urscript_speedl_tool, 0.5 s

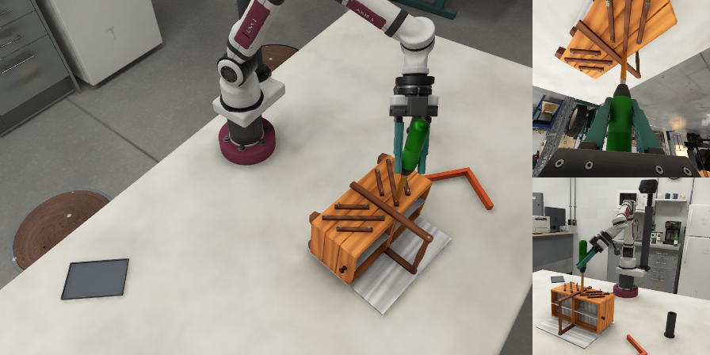R 243 631 522, -5 74 -67, 100 0 -7, 33. Camera 921, -5 78 63, 100 6 0

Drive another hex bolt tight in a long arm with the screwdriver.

speedl(in_tool([0.002, 0.001, 0.006, 0.00, 0.00, 0.00]), a=5)
rq_move(250)
